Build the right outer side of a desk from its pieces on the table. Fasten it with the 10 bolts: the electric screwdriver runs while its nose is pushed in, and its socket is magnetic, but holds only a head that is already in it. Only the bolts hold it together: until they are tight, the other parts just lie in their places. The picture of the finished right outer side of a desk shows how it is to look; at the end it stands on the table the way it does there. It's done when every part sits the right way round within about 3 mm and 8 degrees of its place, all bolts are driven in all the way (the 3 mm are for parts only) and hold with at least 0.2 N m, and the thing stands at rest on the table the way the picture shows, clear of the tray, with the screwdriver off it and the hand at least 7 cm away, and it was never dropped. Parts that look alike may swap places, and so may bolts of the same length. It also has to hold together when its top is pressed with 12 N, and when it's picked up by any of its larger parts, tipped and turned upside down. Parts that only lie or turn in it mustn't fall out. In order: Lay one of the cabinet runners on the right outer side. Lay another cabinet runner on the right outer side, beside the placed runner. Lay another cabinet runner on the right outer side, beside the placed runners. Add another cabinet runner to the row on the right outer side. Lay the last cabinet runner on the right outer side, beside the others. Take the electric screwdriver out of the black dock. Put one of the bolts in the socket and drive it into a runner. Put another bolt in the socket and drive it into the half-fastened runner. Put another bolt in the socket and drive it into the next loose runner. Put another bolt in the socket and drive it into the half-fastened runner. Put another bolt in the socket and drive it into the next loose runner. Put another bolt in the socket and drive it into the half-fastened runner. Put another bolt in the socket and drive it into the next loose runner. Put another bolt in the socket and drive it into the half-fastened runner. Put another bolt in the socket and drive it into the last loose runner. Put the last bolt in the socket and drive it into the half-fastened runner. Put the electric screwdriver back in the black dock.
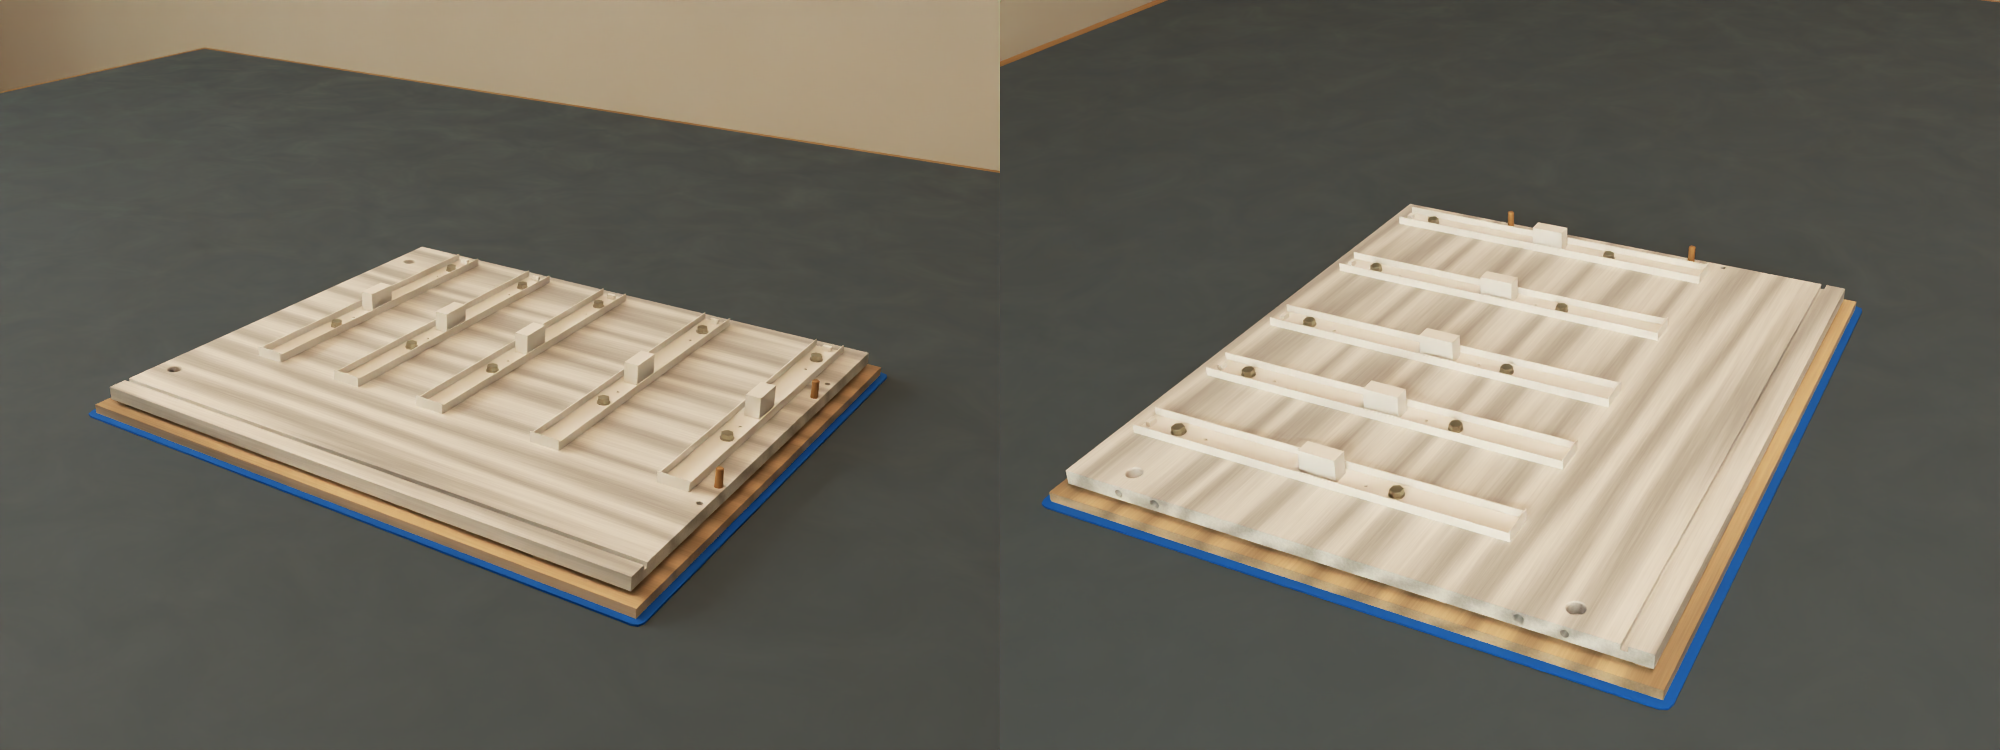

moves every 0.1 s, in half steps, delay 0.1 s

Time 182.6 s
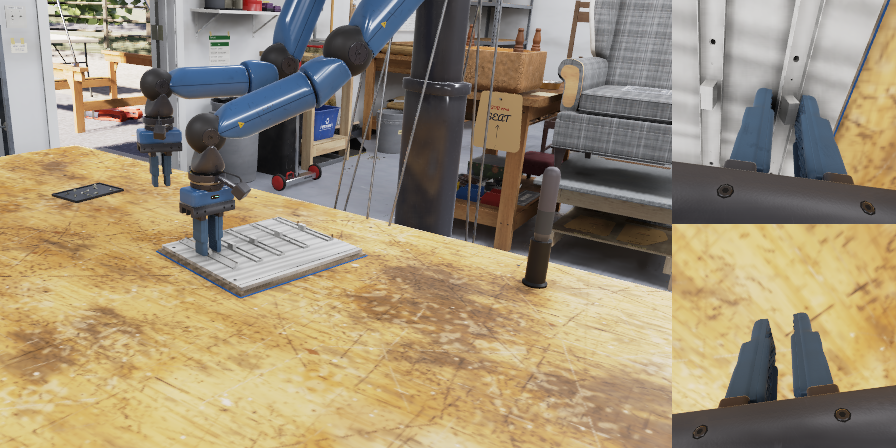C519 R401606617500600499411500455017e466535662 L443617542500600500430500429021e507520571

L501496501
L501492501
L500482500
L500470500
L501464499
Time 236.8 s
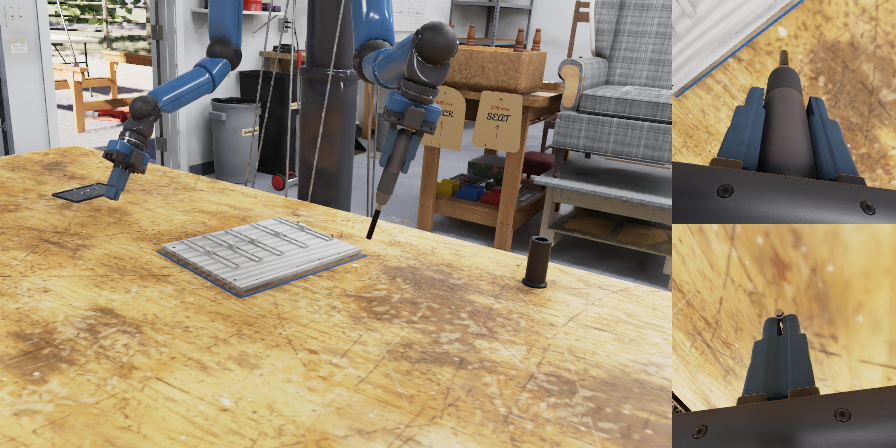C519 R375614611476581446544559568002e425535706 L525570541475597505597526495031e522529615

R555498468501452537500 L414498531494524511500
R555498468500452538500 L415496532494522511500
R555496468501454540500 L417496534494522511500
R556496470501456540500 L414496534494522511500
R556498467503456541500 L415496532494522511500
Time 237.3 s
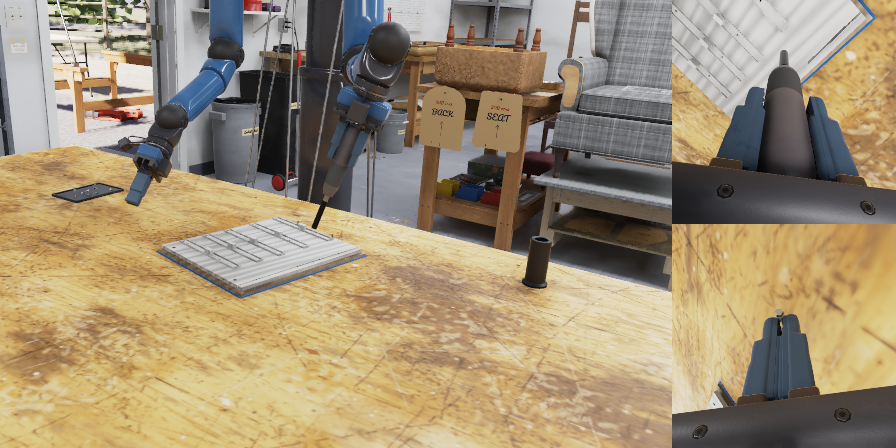C519 R391613601473572437487563577002e425535708 L501570550467594506590534473031e516532625

R558498468503456544500 L415496532494522511500
R556496470503458544500 L415494532494522511500
R556496470503460544500 L417494531493522510500
R556496467501460545500 L415496532491520511500
R556498467502462547500 L415496532491520511500
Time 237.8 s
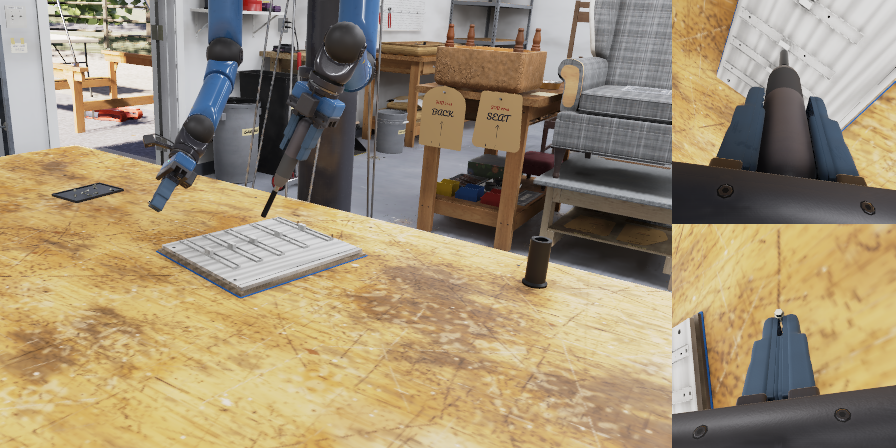C519 R406613592471562427434542562002e425535703 L477569559459591507579539452031e513534632

R556498470504464548500 L417496531492522512500
R556496467505464550500 L418494529492520512500
R556498467505466550500 L424496527493518510500
R554496467504468548500 L435504524493516507500
R548494469503472544500 L448510518494512508500
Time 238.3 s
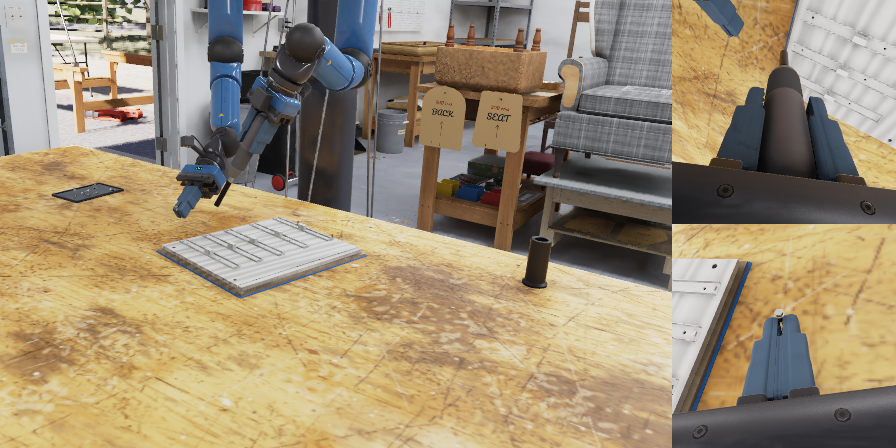C519 R422612583469551420407500536002e428533692 L456570568453588509565541436031e511534636

R538494473503478535500 L464510511
R526496478502486526500 L479508506498502504500
R512496483502492514500 L489508502499502501500
R505496490 L496506501
R500498497501498501500
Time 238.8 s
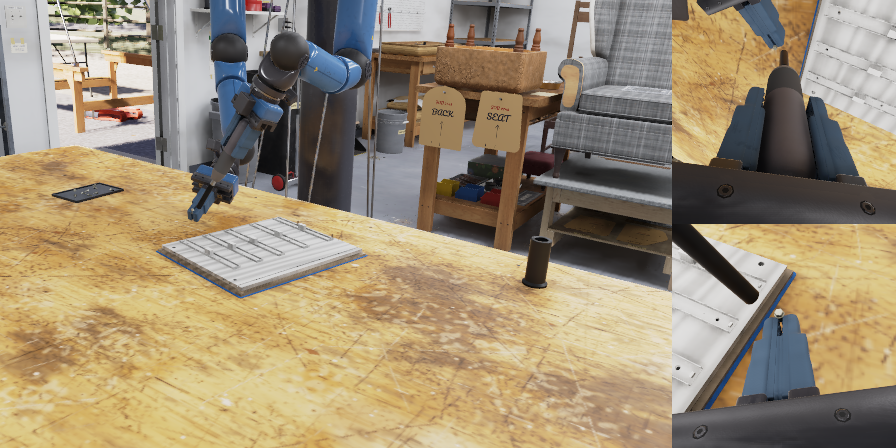C519 R428611577469547417405480524002e431532685 L450573570451587509561541433031e510534637

R500498500
hold
hold
hold
hold
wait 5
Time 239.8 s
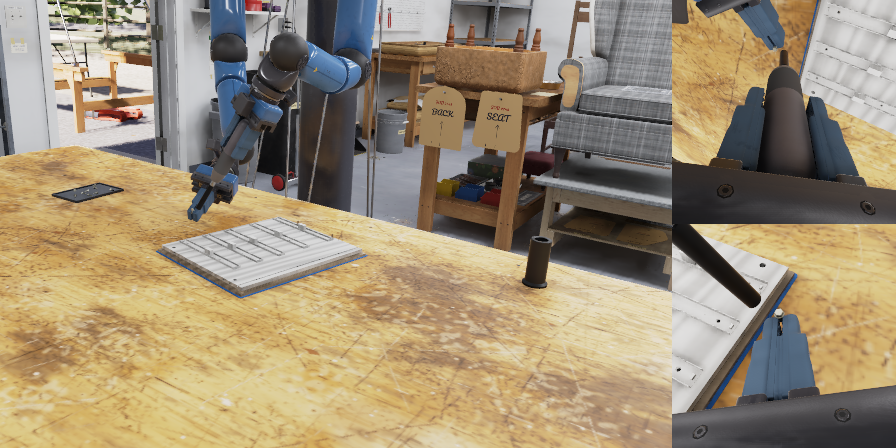C519 R428611577469547417405479524002e431532685 L450573570451587509561541433031e510534637

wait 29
L497496503
L495496507
L493494510
L491494511
L493496510
L495502507
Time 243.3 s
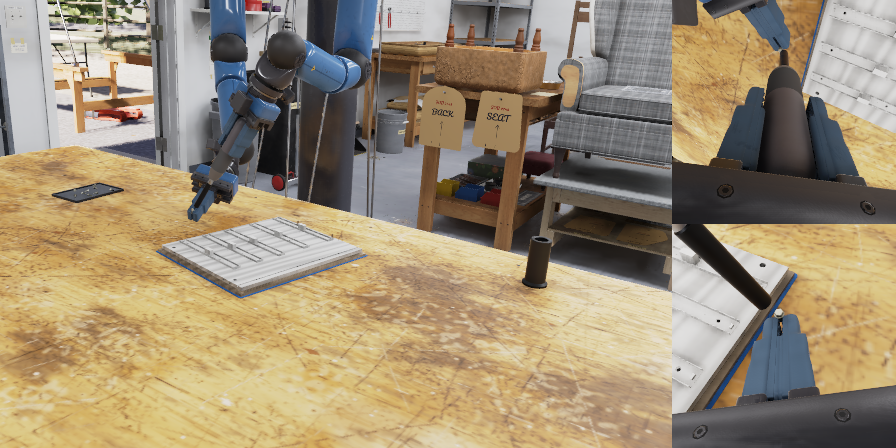C519 R428611577469547417405479524002e431532685 L448572572451587509561541433031e510534638

L497506503
L499508501
L499508501
L499506501
L499502501
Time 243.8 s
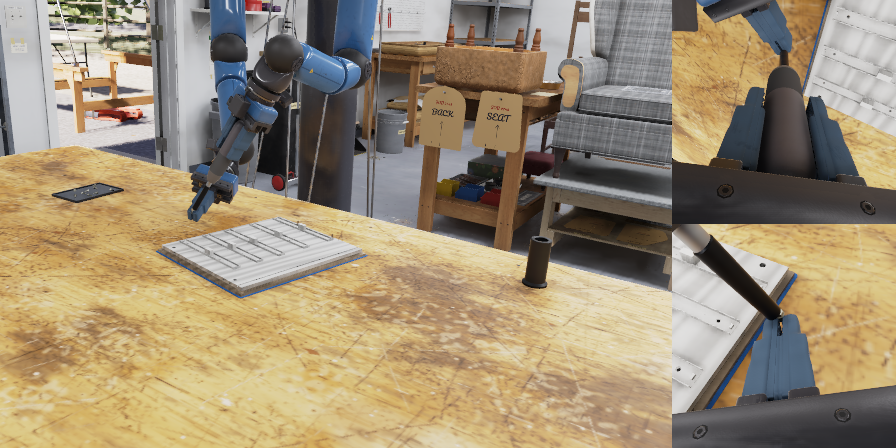C519 R428611577469547417405479524002e431532685 L448574572451587509561542433031e511534638

L496500501
L491498503
L490496504499498499500
L486494505497498494500
L474488505496500484500
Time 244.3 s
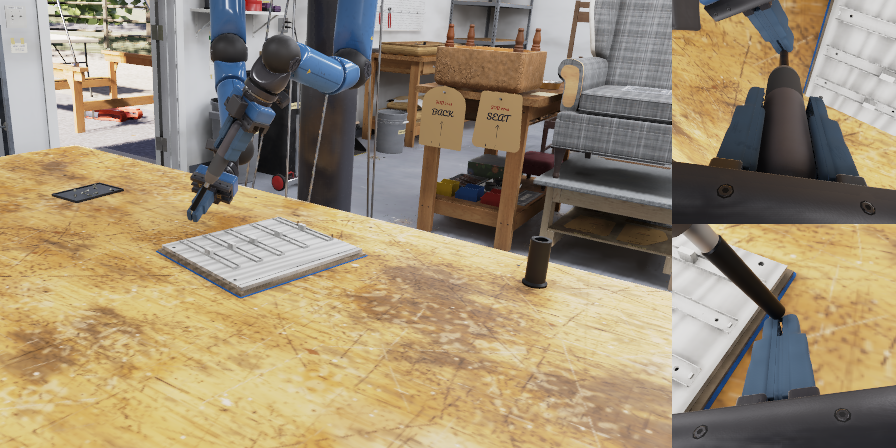C519 R428611577469547418405479524002e431532684 L446574573453588508563540433031e510534638

L464484509495500474500
L460484510493500471500
L463486510495490474500
L473490506505462482500
L483494505512440489500
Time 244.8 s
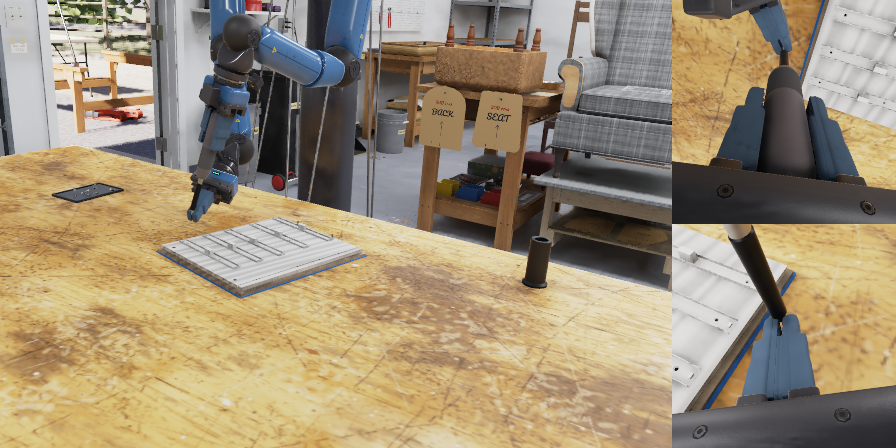C519 R428611577469547418405479524002e431532684 L437570575476597502575520437031e501533632

L493498501514432498500
L499500501514430501500
L499500501515428502500
L499500501515428502500
L499500501515430502500
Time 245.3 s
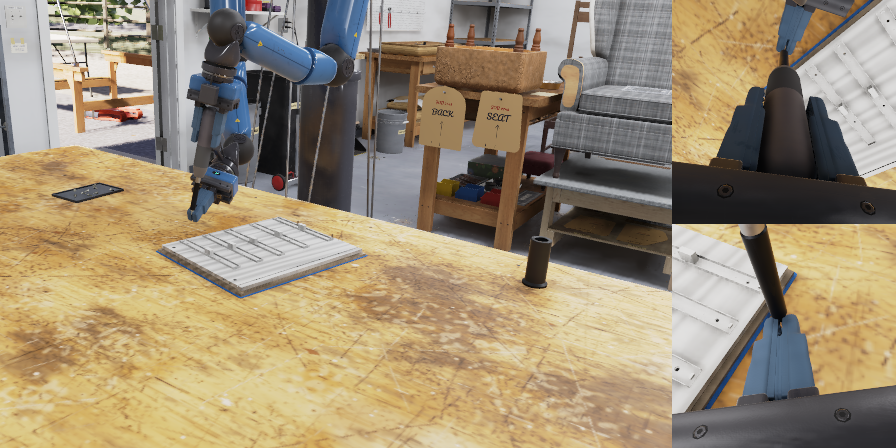C519 R428611577469547417405479524001e431532684 L436570575480598501598520500031e500532631

L496498501513432502500
L494498503513438502500
L494498503510452502500
L496498501506474503500
hold
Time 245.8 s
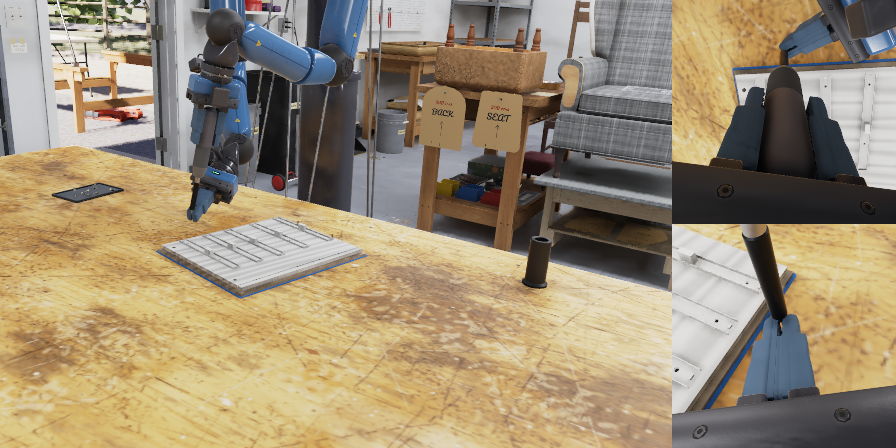C519 R428611577469547417405479524002e431532685 L435570575481598500583516553031e500532631

hold
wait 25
R501500501500500500515
R501500501500500500512 L501498499
L504498499
hold
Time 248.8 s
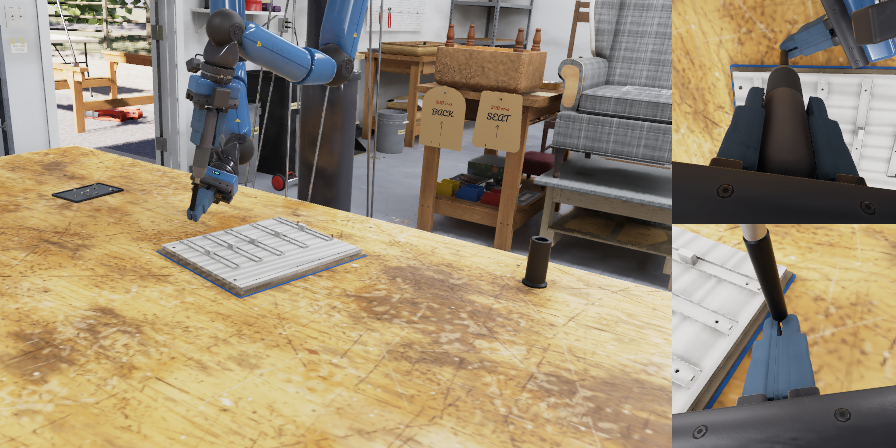C519 R428611577469547417405480524008e431532684 L436570575480598501582516555031e500532631

R499502501 L503496500
R496506504 L503490500
R490508510500502494495 L503486500
R478508520502506485500 L506484500500502500500
R463504531505510476500 L513482502499504499500
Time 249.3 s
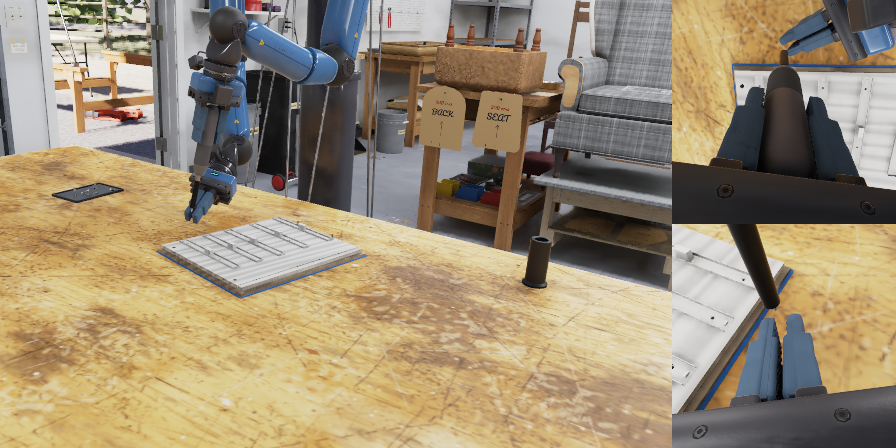C519 R425612579470549418405485526007e430532687 L437568575479598501583517554031e501532631

R455498542508514471500 L518482502499506499500
R449496550510518466500 L525486504499508499500
R447494552508518465500 L531490504497512497500
R449492550508520465500 L535494503497514497500
R449492550511522465500 L538496503497516497500
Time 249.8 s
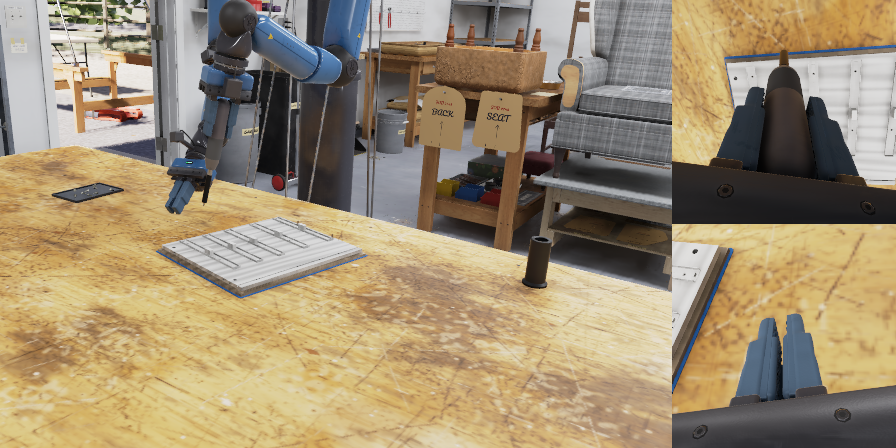C519 R411611592475564427410512541007e425535705 L444566575481598501588516546031e503533633

R441492557513526461500 L552502503496522496500
R432492568514530457500 L568506505493528493500
R429492574519534455500 L573510508495530491500
R431492575520536457500 L575510507495532491500
R429498577521538458500 L576508506496532493500
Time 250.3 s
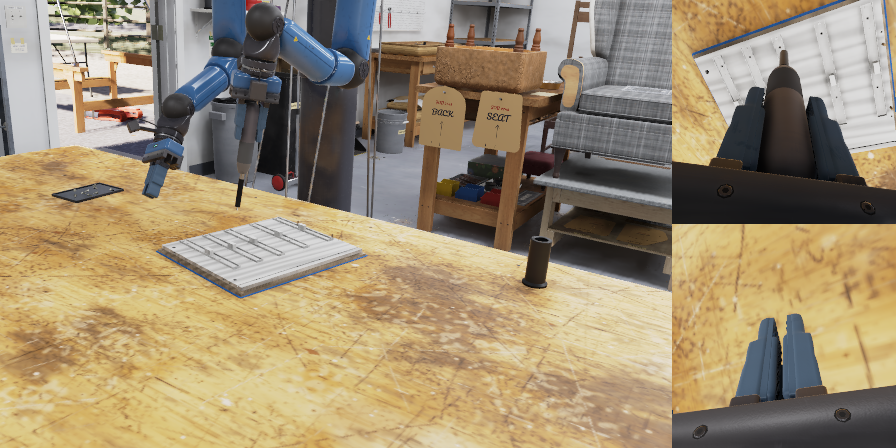C519 R393609611486582444436536568007e428534714 L462568577487599500597512520031e510534640

R428504575523540460500 L576508506497532491500
R426510574524542464500 L575512504497532491500
R425514575525544466500 L573512503497532491500
R425518578528546466500 L572510504497532491500
R425520578531546469500 L568510505497530491500
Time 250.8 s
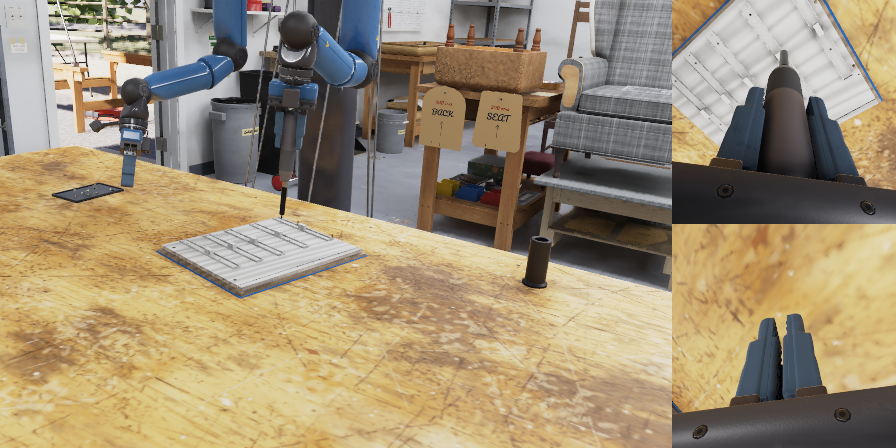C519 R373611632501594465482534592007e426535708 L483571577495600501599505489031e515535648

R424518576532546473500 L559510505499526493500
R422516578534546474500 L551512505499522493500
R429514571532542479500 L537510501499516496500
R438512563529538484500 L524508502500510497500
R457508548523528490500 L513506502500506497500
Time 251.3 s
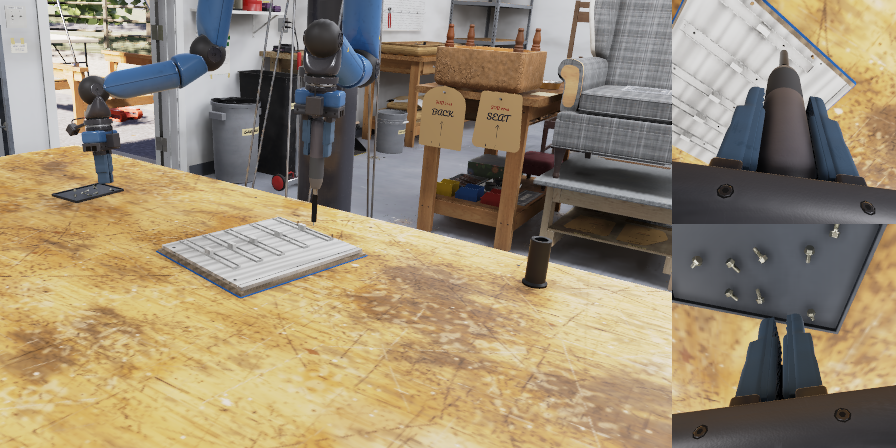C519 R354616652514598488526508596007e411533699 L495575578499600500596501471031e516535653

R473504530516518494500 L506502500
R487502515510510496500 L503500500
R494500505
R499500501501500501500
hold
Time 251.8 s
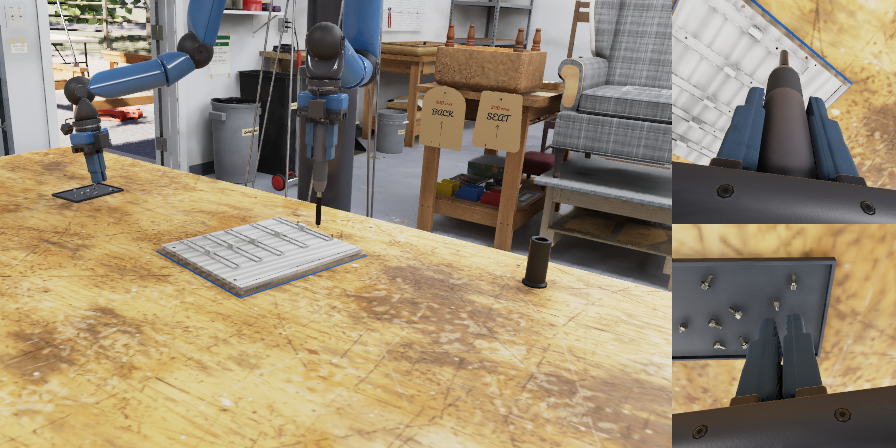C519 R351616656516598494535500594007e407532697 L496575578500600500595500470031e516535653

hold
hold
hold
hold
hold
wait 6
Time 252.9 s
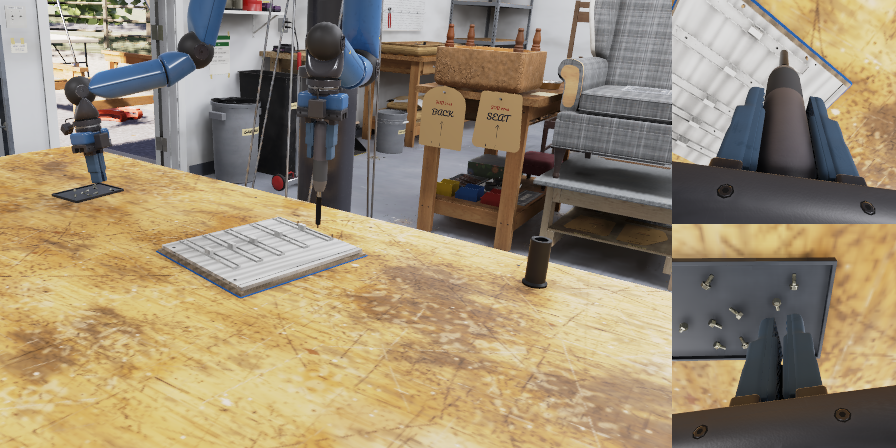C519 R351616656516599494535500594007e407532697 L496575578500600500595500470031e516535653

hold
hold
hold
hold
hold
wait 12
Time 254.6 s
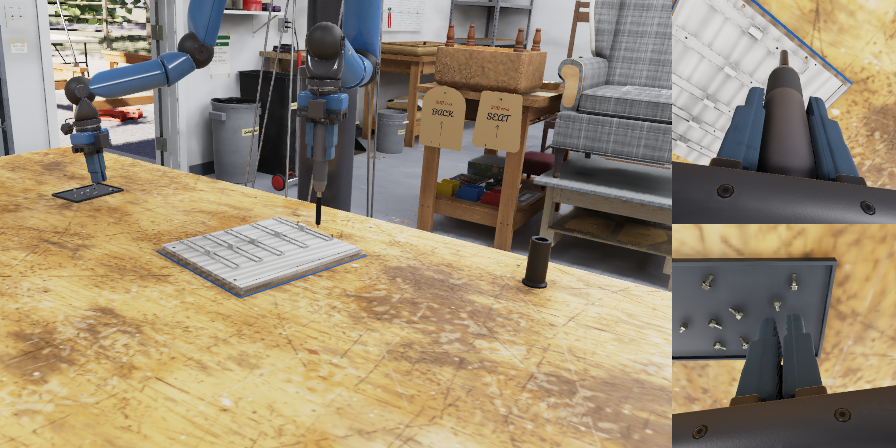C519 R351616656516599494535500594007e407532697 L496575578500600500595500470031e516535653

hold
hold
hold
hold
hold
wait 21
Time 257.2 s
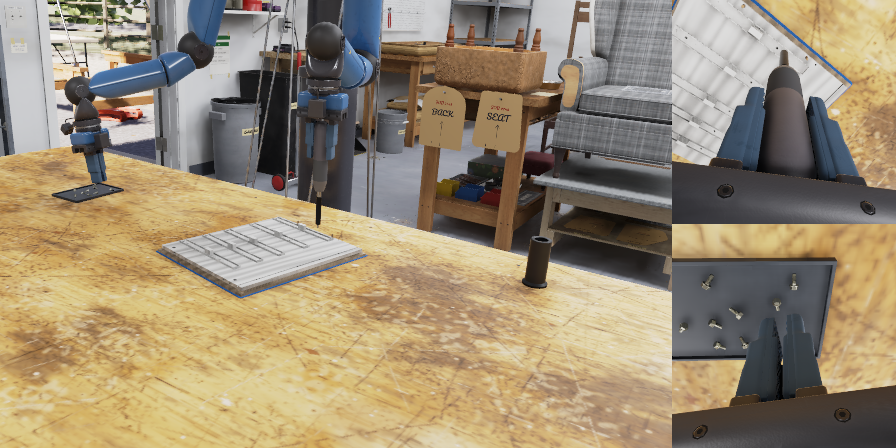C519 R351616656516599494535500594007e407532697 L496575578500600500595500470031e516535653

hold
hold
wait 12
R500502500500504500500 L499498501
R499506499500508500500 L494502503
R500510497500510500500 L491506503
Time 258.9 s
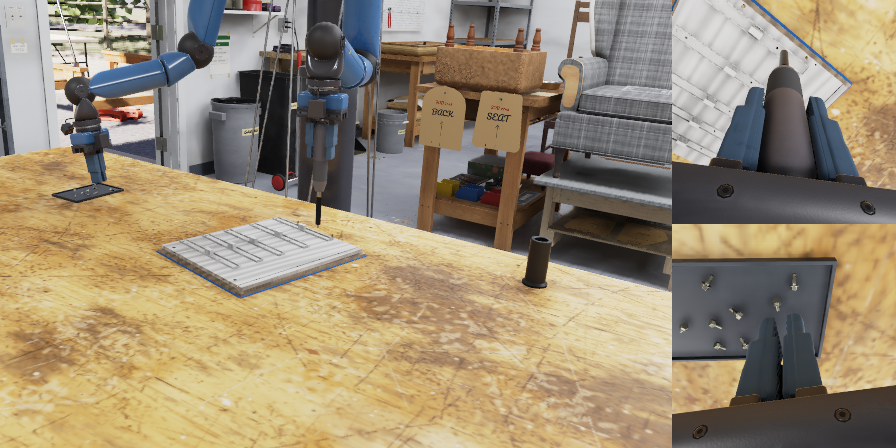C519 R351617656516599494537500593007e407532697 L496576578500600500595500470031e516534653

R500512497500510500500 L490508504
R499512496500510500500 L493510504
R500512497500510500500 L494510503
R501510499500508500500 L496508501
R501508499 L499506501
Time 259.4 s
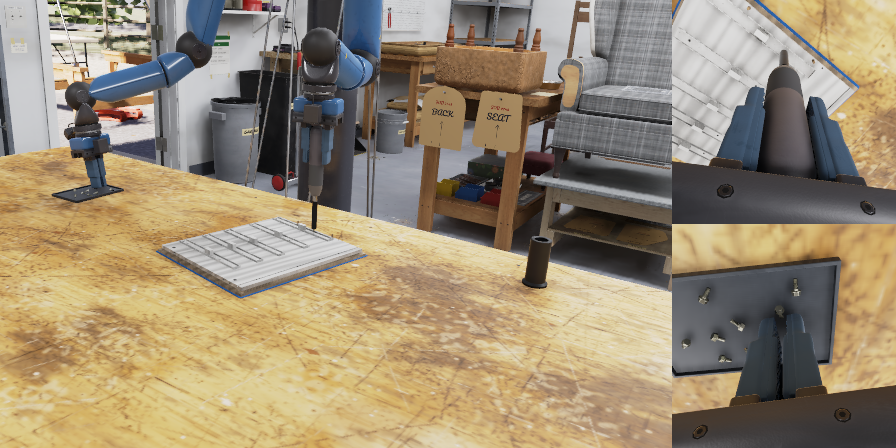C519 R351620655515599492545500589007e406532696 L493579579500600500595500470031e517534654

L499504501
R500502500 L499504501
hold
hold
hold
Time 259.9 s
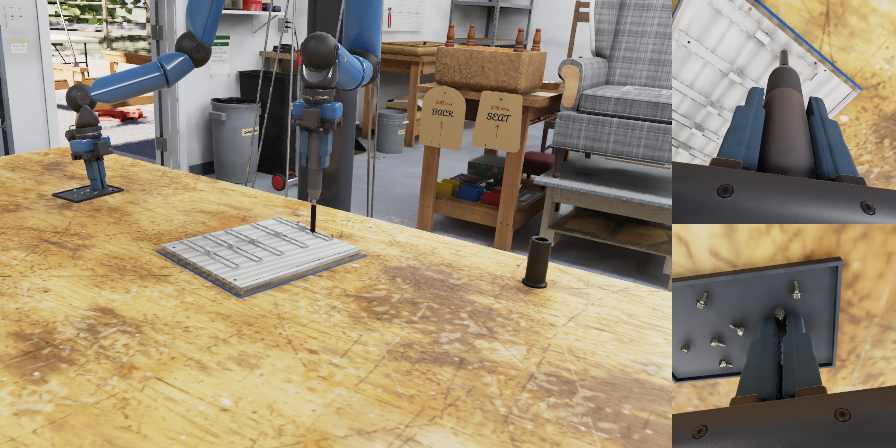C519 R351621654515599492546500589007e405532696 L493580579500600500595500470031e517534654

R500502500500500500503
R501502501500500500503
R500502503499500499493
hold
R500502500
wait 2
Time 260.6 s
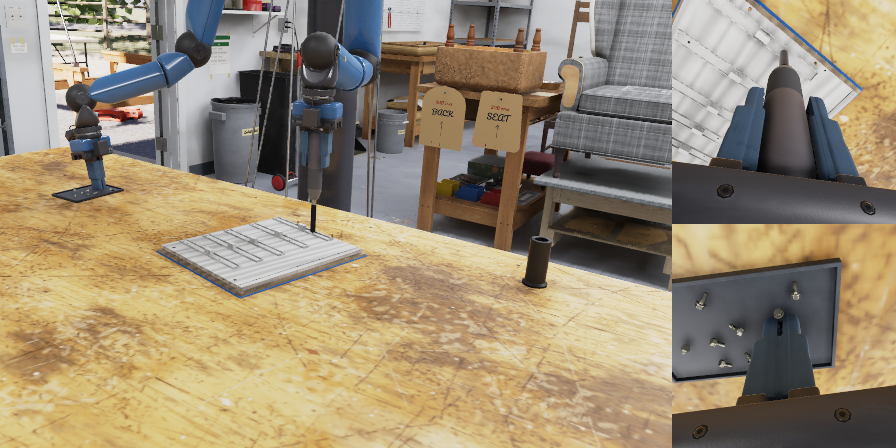C519 R351621655516598492546500589002e405532696 L493580579500600500595500470031e517534654

hold
hold
hold
hold
hold
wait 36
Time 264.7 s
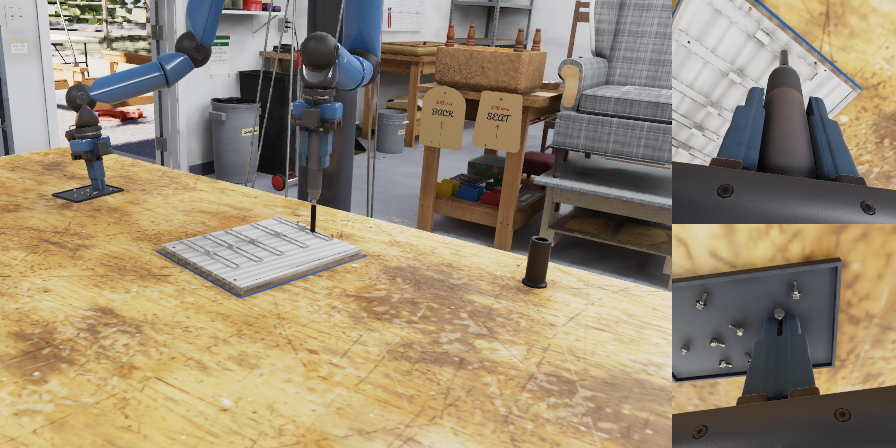C519 R351621655516598492546500589002e405532696 L493580579500600500595500470031e517534654

hold
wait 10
R500500500 L499500499
R500496500 L500500497
R501490499501502499500
R504484499501504499500 L503502500
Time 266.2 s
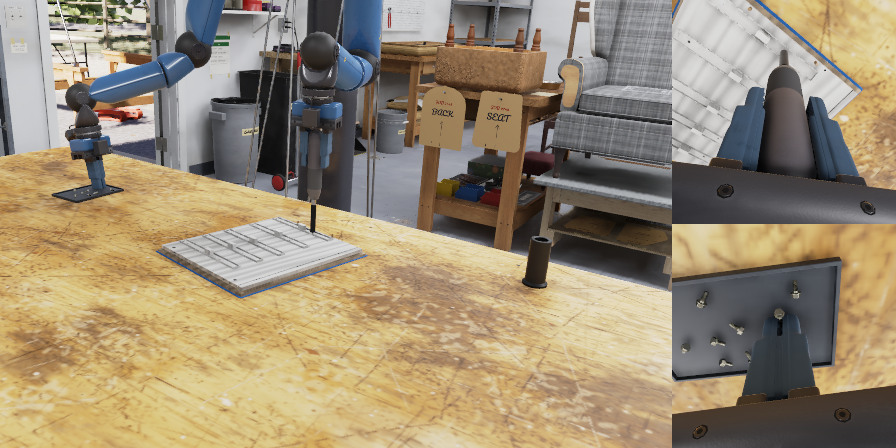C519 R351620654516598492547500588002e406532696 L493580579500600501595500470031e517534654

R512480495503508497500
R520480489504516496500 L503502503
R532484484507524493500
R542488478510530490500 L500502503
R549490474512536489500 L497502503
